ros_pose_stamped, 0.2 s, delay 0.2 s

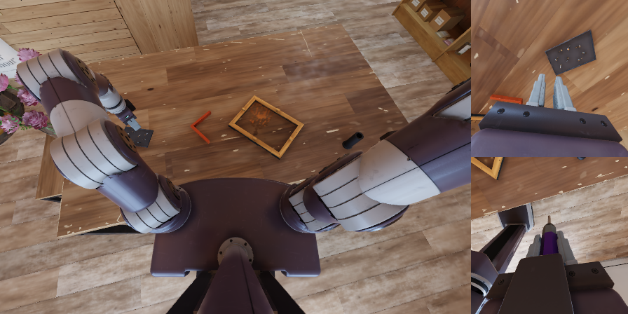R 197 -421 292, -1 -1 -100, 15 -99 0, 31. L 418 428 151, 0 -1 -100, 70 72 0, 20. Base. Head 0 68. Camera -4 3 827, 38 0 -93, 0 -100 0
right_pose: {position: {x: 0.1965, y: -0.4208, z: 0.2916}, orientation: {x: 0.997, y: 0.077, z: -0.003, w: 0.003}}
right_gripper: {position: 0.0314}
left_pose: {position: {x: 0.4181, y: 0.4285, z: 0.1515}, orientation: {x: 0.376, y: 0.927, z: -0.003, w: 0.003}}
left_gripper: {position: 0.0199}
base: {forward: 0.0000, left: 0.0000, turn_left: 0.000}
head: {pan: -0.001, tilt: 1.185}

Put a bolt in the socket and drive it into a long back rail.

right_pose: {position: {x: 0.1967, y: -0.4221, z: 0.2921}, orientation: {x: 0.997, y: 0.077, z: -0.004, w: 0.003}}
right_gripper: {position: 0.0214}
left_pose: {position: {x: 0.4182, y: 0.4274, z: 0.1519}, orientation: {x: 0.376, y: 0.927, z: -0.002, w: 0.002}}
base: {forward: -0.0138, left: 0.0296, turn_left: -0.034}
